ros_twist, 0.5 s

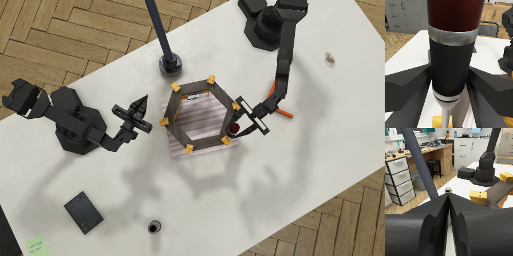R 155 -170 262, -50 85 -16, 86 51 3, 0. L 417 18 320, 14 -95 -27, -99 -14 0, 30. Camera 515 -192 1414, -16 10 -98, 50 87 0

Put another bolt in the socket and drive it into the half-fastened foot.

right_twist: {linear: {x: -0.004, y: 0.013, z: 0.009}, angular: {x: 0.01, y: 0.01, z: -0.01}}
right_gripper: {position: 0.000}
left_twist: {linear: {x: 0.000, y: 0.000, z: -0.001}, angular: {x: 0.00, y: 0.00, z: 0.00}}
left_gripper: {position: 0.025}
